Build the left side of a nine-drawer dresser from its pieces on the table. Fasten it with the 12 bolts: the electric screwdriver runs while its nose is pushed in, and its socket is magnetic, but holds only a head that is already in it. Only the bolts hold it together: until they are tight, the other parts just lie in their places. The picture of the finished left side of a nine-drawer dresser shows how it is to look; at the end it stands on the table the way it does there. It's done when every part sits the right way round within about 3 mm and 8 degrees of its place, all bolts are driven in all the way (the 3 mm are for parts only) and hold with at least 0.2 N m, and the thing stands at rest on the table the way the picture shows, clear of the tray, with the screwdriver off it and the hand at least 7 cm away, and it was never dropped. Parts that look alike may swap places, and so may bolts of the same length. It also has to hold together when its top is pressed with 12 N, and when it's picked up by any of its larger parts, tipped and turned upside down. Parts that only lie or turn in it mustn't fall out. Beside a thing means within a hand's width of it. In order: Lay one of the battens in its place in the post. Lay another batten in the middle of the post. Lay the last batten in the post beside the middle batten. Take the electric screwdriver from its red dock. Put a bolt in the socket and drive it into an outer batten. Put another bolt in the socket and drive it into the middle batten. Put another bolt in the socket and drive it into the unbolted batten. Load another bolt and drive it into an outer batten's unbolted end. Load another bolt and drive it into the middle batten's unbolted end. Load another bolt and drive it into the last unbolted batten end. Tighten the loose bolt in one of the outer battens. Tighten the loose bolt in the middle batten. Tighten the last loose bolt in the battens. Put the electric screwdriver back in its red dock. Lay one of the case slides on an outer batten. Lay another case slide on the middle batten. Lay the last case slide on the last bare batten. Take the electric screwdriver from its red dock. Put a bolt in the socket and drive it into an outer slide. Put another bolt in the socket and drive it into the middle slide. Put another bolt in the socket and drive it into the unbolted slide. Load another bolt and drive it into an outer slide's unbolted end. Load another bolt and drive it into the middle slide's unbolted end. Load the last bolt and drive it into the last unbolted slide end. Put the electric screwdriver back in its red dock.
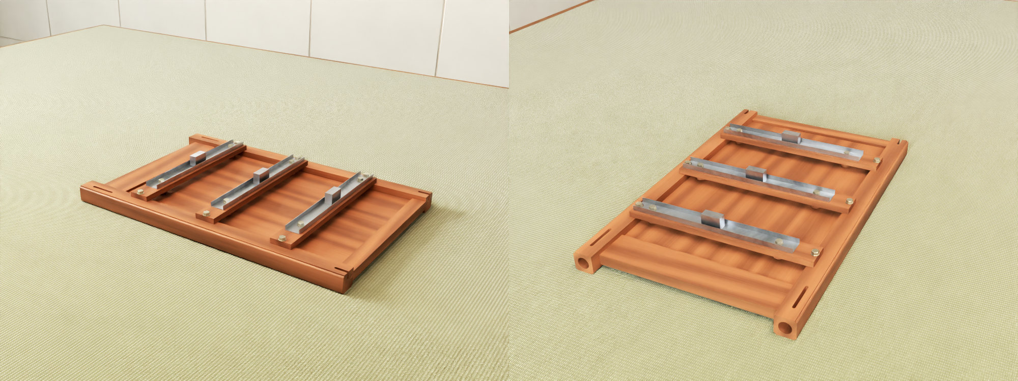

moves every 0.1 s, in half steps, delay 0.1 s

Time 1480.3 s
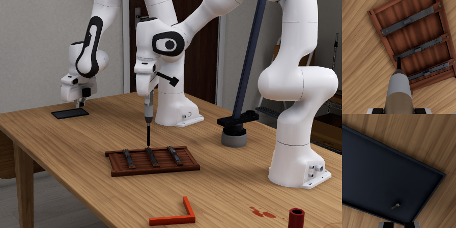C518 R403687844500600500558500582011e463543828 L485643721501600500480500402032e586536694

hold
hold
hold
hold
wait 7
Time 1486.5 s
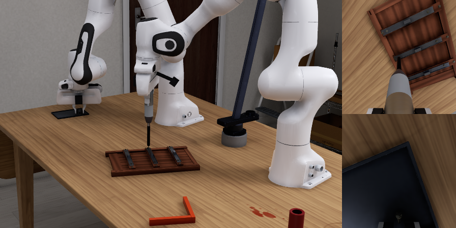C518 R402694841500600500599500513011e456547822 L485643721501600500480500402032e586536694

R500504500
hold
R498500499
hold
R500502500
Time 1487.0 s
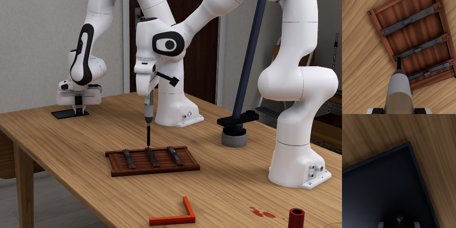C518 R402694841500600500599500513011e456548823 L485643721501600500480500402032e586536694

hold
R500502500
R500502500
hold
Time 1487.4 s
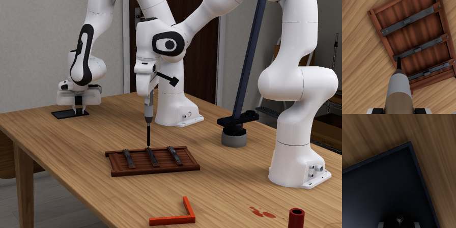C518 R402695841500600500599500513011e455548823 L485643721501600500480500402032e586536694

hold
R500500500500500500489
hold
hold
hold
